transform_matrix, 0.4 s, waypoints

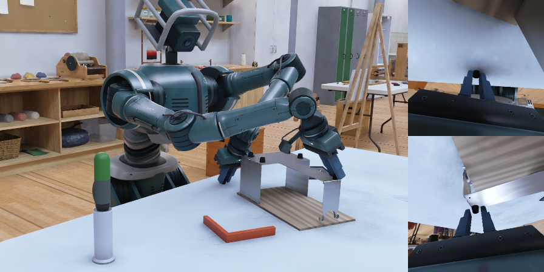R 666 -65 138, 26 46 -85, -87 49 0, 23. L 255 14 20, -50 18 -85, -34 -94 0, 16. Base. Camera 1180 -1194 465, -63 75 -20, 76 65 2
right matrix: -0.418 -0.870 0.260 0.666 -0.738 0.492 0.462 -0.065 -0.530 0.002 -0.848 0.138; gripper: 0.023
left matrix: 0.799 -0.338 -0.497 0.255 -0.285 -0.941 0.181 0.014 -0.529 -0.003 -0.848 0.020; gripper: 0.016
base: 0.000 0.000 0.000

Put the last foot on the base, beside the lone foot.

right matrix: -0.418 -0.871 0.259 0.666 -0.738 0.492 0.462 -0.065 -0.530 0.002 -0.848 0.138
left matrix: 0.809 -0.365 -0.462 0.261 -0.311 -0.931 0.190 0.018 -0.499 -0.010 -0.866 0.031; gripper: 0.011
